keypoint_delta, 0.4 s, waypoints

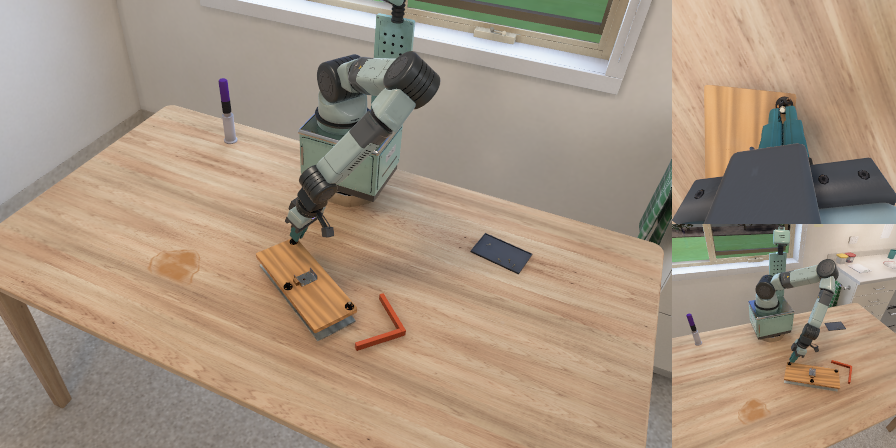R -94 1069 1173, -27 94 22, 66 1 75, 6. Camera 1160, 1 66 75, 100 -1 0

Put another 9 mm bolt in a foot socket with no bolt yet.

R500507501503501503497501496
